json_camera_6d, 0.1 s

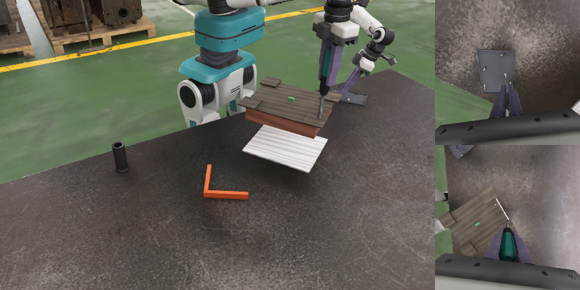R 303 -185 1060, 2 80 60, 37 55 -75, 27. L 524 -224 1582, -36 70 62, -22 58 -79, 8. Base. Camera 802, 0 -81 -59
{"right": {"position": [0.303, -0.185, 1.060], "rotation": [0.929, -0.240, 0.283, 0.370, 0.550, -0.749], "gripper": 0.027}, "left": {"position": [0.524, -0.224, 1.582], "rotation": [0.906, 0.421, 0.054, -0.221, 0.577, -0.786], "gripper": 0.008}, "base": [0.000, 0.000, 0.000]}

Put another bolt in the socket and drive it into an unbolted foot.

{"right": {"position": [0.303, -0.186, 1.059], "rotation": [0.929, -0.240, 0.282, 0.370, 0.546, -0.752], "gripper": 0.000}, "left": {"position": [0.524, -0.224, 1.582], "rotation": [0.906, 0.421, 0.054, -0.221, 0.577, -0.786], "gripper": 0.009}, "base": [0.000, 0.000, 0.000]}
